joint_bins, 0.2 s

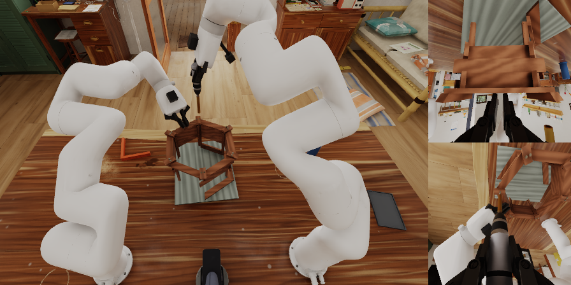R joints -119 -37 118 55 54 101 96, 560 32 405, -5 35 -94, -98 -17 -1, 29. L joints 14 47 -10 64 43 115 40, 533 102 200, -69 -47 -54, 56 -83 1, 10. Camera -83 -3 804, 64 -2 -77, -4 -100 0

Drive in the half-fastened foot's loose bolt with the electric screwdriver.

133 129 126 136 127 123 125 1 128 128 128 128 128 128 128 30
